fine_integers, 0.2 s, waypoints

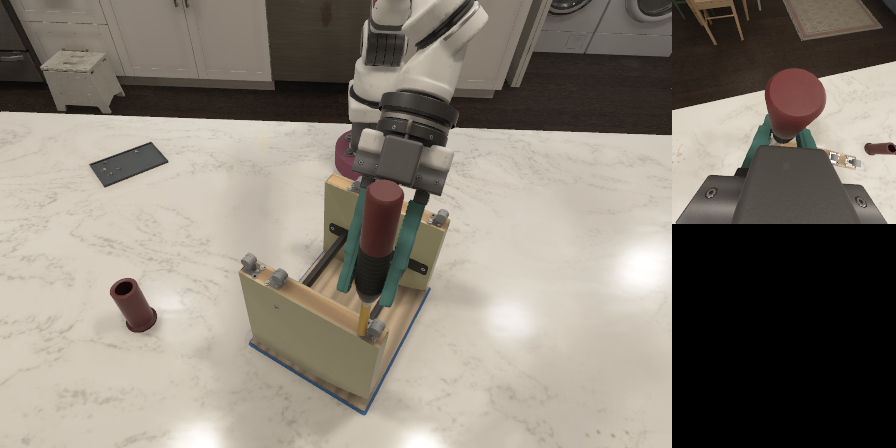R 572 -58 296, 62 -23 -75, -35 -94 0, 30. Camera 796 -96 610, -69 2 -72, -1 100 4
57225,-5766,29557,27790,-4987,10497,2983

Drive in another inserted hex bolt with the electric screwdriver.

57216,-5589,29464,27798,-5003,10571,21
